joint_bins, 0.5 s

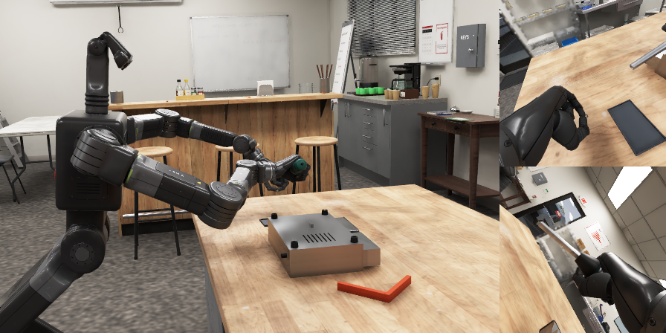R joints 68 7 -75 82 -24 -60 57, 670 72 931, 81 -12 -57, 56 44 70, 0, tips 37 66 101, 19 34 73, 5 32 73, -9 28 70, -20 27 69. L joints 96 58 -106 81 97 -32 28, 613 307 838, 0 -38 -92, -100 0 0, 0, tips 18 -40 106, 19 -52 108, 7 -44 63, -10 -43 56, -22 -42 51. Torso joints 227. Base. Camera 179 -1571 1303, 17 97 -19, 98 -18 -4

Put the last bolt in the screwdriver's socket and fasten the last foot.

103 102 118 79 65 146 200 0 128 128 128 128 128 128 128 128 128 128 128 128 128 128 128 128 128 128 127 129 128 127 0 128 128 128 128 128 128 128 128 128 128 128 128 128 128 128 128 128 128 128
